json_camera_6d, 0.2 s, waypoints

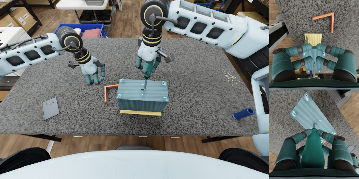R 55 -87 458, 1 52 86, -71 60 -36, 9, tips 21 -12 129, 19 13 129, -19 8 128, -19 -9 128. L -170 -51 540, 21 53 82, 7 -85 52, 7, tips 19 12 109, 19 -12 109, -19 -11 110, -19 12 109. Base. Head 0 58. Camera 1454, 0 -53 -85
{"right": {"position": [0.055, -0.087, 0.458], "rotation": [0.700, 0.609, -0.373, -0.714, 0.603, -0.356], "gripper": 0.009, "thumb": [0.021, -0.012, 0.129], "index": [0.019, 0.013, 0.129], "middle": [-0.019, 0.008, 0.128], "ring": [-0.019, -0.009, 0.128]}, "left": {"position": [-0.170, -0.051, 0.540], "rotation": [-0.976, 0.052, 0.212, 0.069, -0.849, 0.525], "gripper": 0.007, "thumb": [0.019, 0.012, 0.109], "index": [0.019, -0.012, 0.109], "middle": [-0.019, -0.011, 0.110], "ring": [-0.019, 0.012, 0.109]}, "base": [0.000, 0.000, 0.000], "head": [0.001, 1.013]}

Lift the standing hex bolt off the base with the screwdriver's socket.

{"right": {"position": [0.054, -0.086, 0.458], "rotation": [0.700, 0.609, -0.373, -0.714, 0.603, -0.355], "gripper": 0.000, "thumb": [0.019, 0.010, 0.117], "index": [0.019, -0.021, 0.107], "middle": [-0.019, -0.021, 0.107], "ring": [-0.019, 0.021, 0.108]}, "left": {"position": [-0.170, -0.051, 0.540], "rotation": [-0.976, 0.051, 0.211, 0.069, -0.849, 0.525], "gripper": 0.007, "thumb": [0.019, 0.011, 0.109], "index": [0.019, -0.011, 0.110], "middle": [-0.019, -0.011, 0.109], "ring": [-0.019, 0.011, 0.109]}, "base": [0.000, 0.000, 0.000], "head": [0.000, 1.013]}
